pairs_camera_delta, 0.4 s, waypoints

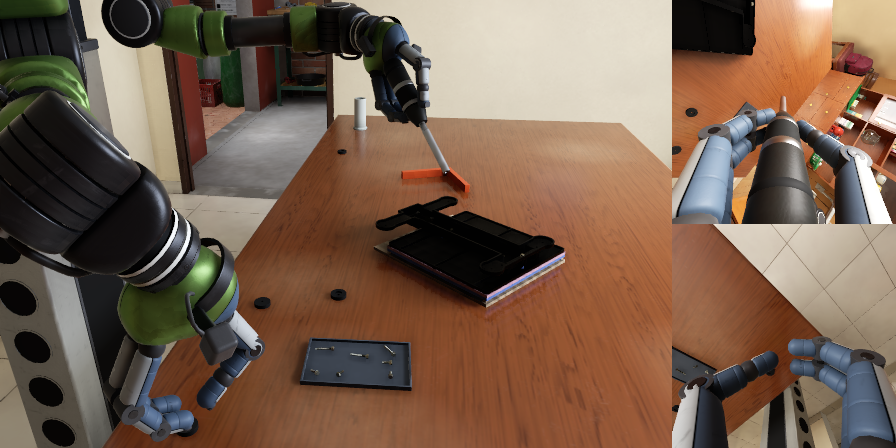R -120 159 467, -2 92 39, -78 23 -58, 10, tips 0 -14 129, 12 13 131, -12 13 131. L 120 -179 855, 38 88 -30, 47 -46 -76, 20, tips 0 19 145, 12 -18 146, -12 -18 146. Base. Camera 511, -2 -91 -42

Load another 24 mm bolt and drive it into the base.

R: position x=+0 y=+13 z=+6 grip=+1 thumb thumb_x=+0 thumb_y=+0 thumb_z=+0 index index_x=+0 index_y=+0 index_z=+0 middle middle_x=+0 middle_y=+0 middle_z=+0 | L: position x=+0 y=+12 z=+6 rotation rx=+0.1 ry=+0.0 rz=+0.0 grip=-15 thumb thumb_x=+0 thumb_y=-32 thumb_z=-17 index index_x=+0 index_y=+23 index_z=-10 middle middle_x=+0 middle_y=+25 middle_z=-12 | base forward=+0 left=+0 turn_left=+0.0
